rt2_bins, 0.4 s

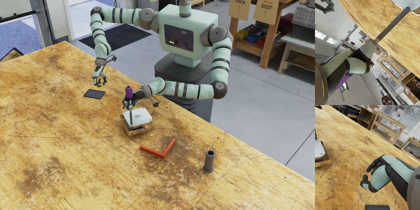R 504 -248 139, 3 34 -94, 100 -8 0, 4, tips 15 27 90, 15 52 91, 5 36 62. L 652 42 214, 98 20 -8, -20 98 5, 0, tips 30 -55 86, 16 -30 59, 5 -29 59. Base. Camera 1424 748 1026, -65 -45 -61, -56 83 0

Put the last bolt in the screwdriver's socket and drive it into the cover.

0 128 128 128 128 128 128 242 128 128 128 128 128 128 128 128 128 128 128 124 128 128 128 255 128 128 128 128 128 128 128 128 128 128 128 128
